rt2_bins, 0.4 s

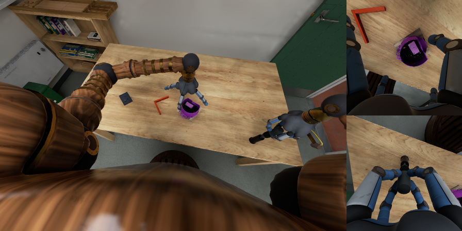R 392 -519 207, -2 -1 -100, 47 88 -1, 30, tips 0 -24 178, 24 0 178, 1 26 178, -26 0 178. L 552 12 176, 1 0 -100, 97 -26 1, 164, tips 0 93 179, 146 0 157, 0 -90 179, -146 0 157. Base. Camera 96 7 835, 42 8 -90, 18 -98 0

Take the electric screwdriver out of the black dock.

0 129 129 169 128 128 128 234 128 128 128 128 128 128 128 128 128 127 128 129 129 198 123 128 128 217 77 128 120 128 128 128 128 128 139 128 128 128 128 128 128 128
